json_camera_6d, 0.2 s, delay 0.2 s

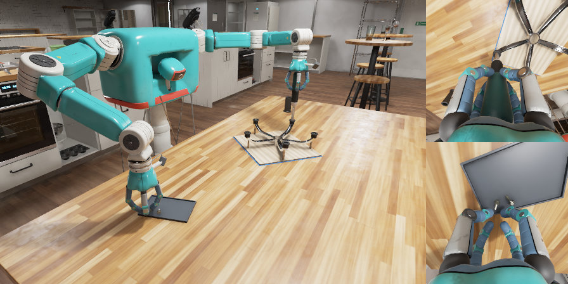R -190 183 764, 0 91 40, 27 39 -88, 21, tips 0 -17 123, 17 0 123, 0 17 123, -17 0 123. L 377 -243 1222, 3 92 39, -19 38 -90, 24, tips 0 16 122, 15 0 122, 0 -22 122, -22 0 122. Base. Camera 512, 0 -91 -41
{"right": {"position": [-0.190, 0.183, 0.764], "rotation": [0.963, -0.107, 0.246, 0.268, 0.391, -0.881], "gripper": 0.021, "thumb": [0.000, -0.017, 0.123], "index": [0.017, 0.000, 0.123], "middle": [0.000, 0.017, 0.123], "ring": [-0.017, 0.000, 0.123]}, "left": {"position": [0.377, -0.243, 1.222], "rotation": [0.982, 0.049, -0.185, -0.190, 0.383, -0.904], "gripper": 0.024, "thumb": [0.000, 0.016, 0.122], "index": [0.015, 0.000, 0.122], "middle": [0.000, -0.022, 0.122], "ring": [-0.022, 0.000, 0.122]}, "base": [0.000, 0.000, 0.000]}

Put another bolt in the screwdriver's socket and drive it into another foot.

{"right": {"position": [-0.189, 0.182, 0.763], "rotation": [0.963, -0.107, 0.246, 0.268, 0.390, -0.881], "gripper": 0.022, "thumb": [0.000, -0.018, 0.123], "index": [0.018, 0.000, 0.123], "middle": [0.000, 0.017, 0.123], "ring": [-0.018, 0.000, 0.123]}, "left": {"position": [0.378, -0.246, 1.221], "rotation": [0.990, 0.034, -0.137, -0.140, 0.386, -0.912], "gripper": 0.009, "thumb": [-0.002, 0.000, 0.113], "index": [-0.005, -0.007, 0.110], "middle": [-0.008, 0.010, 0.100], "ring": [0.010, -0.006, 0.102]}, "base": [0.000, 0.000, 0.000]}
